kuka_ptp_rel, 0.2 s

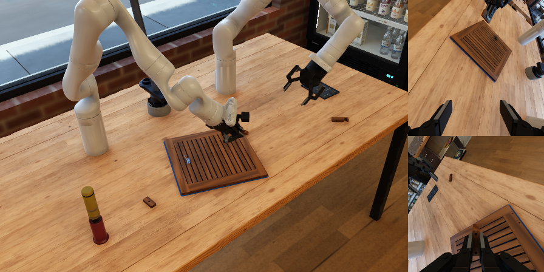R joints 3 38 -22 102 -47 36 -126, 500 10 925, 1 66 -75, 59 -61 -53, 9. L joints -25 41 -11 88 -23 78 93, 479 313 934, -24 -58 -78, -87 -23 44, 77. Camera 1337 -752 1770, -64 47 -61, 62 79 -4

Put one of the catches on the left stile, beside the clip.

R: PTP_REL {A1 6.59, A2 0.48, A3 5.71, A4 -4.45, A5 7.77, A6 1.71, A7 -4.88}
R: GRIP(0.2)
L: PTP_REL {A1 3.82, A2 1.51, A3 3.08, A4 -4.20, A5 4.83, A6 1.37, A7 -5.96}
